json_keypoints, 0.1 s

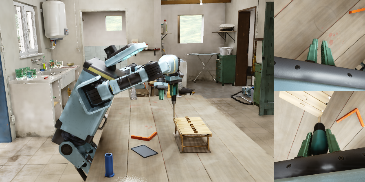R 533 19 1045, 0 -1 -100, -76 -66 0, 31. L 469 254 959, 0 -34 -94, -77 -60 22, 10. Base. Camera 319 -1681 1416, -2 98 -20, 100 1 -3
{"right": {"points": [532.7, 19.6, 1164.6, 552.5, 35.4, 1044.6, 513.8, 1.8, 1044.7]}, "left": {"points": [469.4, 294.5, 1071.5, 457.9, 244.5, 962.0, 481.0, 262.8, 955.4]}, "base": [0.0, 0.0, 0.000]}

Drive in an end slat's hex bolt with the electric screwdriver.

{"right": {"points": [533.3, 19.9, 1159.6, 540.8, 25.2, 1039.6, 525.7, 12.1, 1039.7]}, "left": {"points": [469.6, 294.6, 1071.8, 458.1, 244.5, 962.3, 481.1, 262.8, 955.6]}}
